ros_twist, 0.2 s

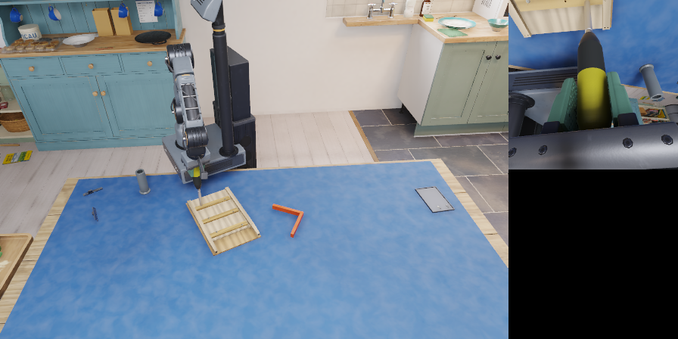R 155 344 209, 3 -30 -95, 99 11 0, 32. Base. Camera 454 1475 1085, -35 -71 -61, -89 46 -3

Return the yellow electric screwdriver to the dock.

twist: {linear: {x: 0.076, y: 0.007, z: -0.004}, angular: {x: -0.03, y: 0.41, z: 0.00}}
gripper: {position: 0.000}
cmd_vel: {linear: {x: 0.000, y: 0.000}, angular: {z: 0.00}}
